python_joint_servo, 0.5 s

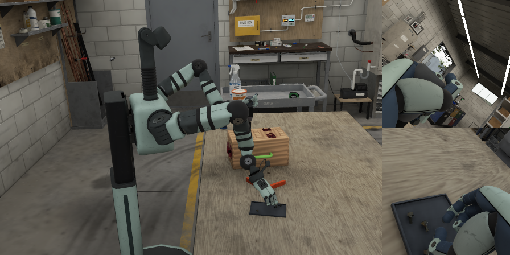R joints 111 25 25 107 63 23 78, 480 -350 26, 29 3 -96, 11 -99 0, 3, tips 15 28 90, 15 51 91, 5 36 62, -8 34 56. L joints 123 5 32 112 -16 101 40, 582 30 366, 77 -57 29, -52 -82 -24, 0, tips 33 -54 86, 16 -30 64, 5 -28 61, -8 -26 56. Torso joints 693. Base. Camera -135 -1635 892, 20 92 -34, 97 -23 -5
right.servo_j([1.940, 0.433, 0.441, 1.874, 1.093, 0.398, 1.360])
right.gripper.move(0.003)
right.move_thumb(0.015, 0.028, 0.090)
right.move_index(0.015, 0.051, 0.091)
right.move_middle(0.005, 0.036, 0.062)
right.move_ring(-0.008, 0.034, 0.056)
left.servo_j([2.155, 0.093, 0.559, 1.954, -0.284, 1.761, 0.693])
left.gripper.move(0.000)
left.move_thumb(0.033, -0.054, 0.086)
left.move_index(0.016, -0.030, 0.064)
left.move_middle(0.005, -0.028, 0.061)
left.move_ring(-0.008, -0.026, 0.056)
torso.move(0.693)
base.move(0.000, 0.000, 0.000)

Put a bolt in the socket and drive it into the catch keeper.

right.servo_j([1.940, 0.433, 0.441, 1.872, 1.092, 0.395, 1.358])
left.servo_j([2.142, 0.078, 0.548, 1.942, -0.286, 1.771, 0.713])
left.move_thumb(0.028, -0.064, 0.080)
left.move_index(0.017, -0.037, 0.043)
left.move_middle(0.005, -0.038, 0.045)
left.move_ring(-0.007, -0.037, 0.042)
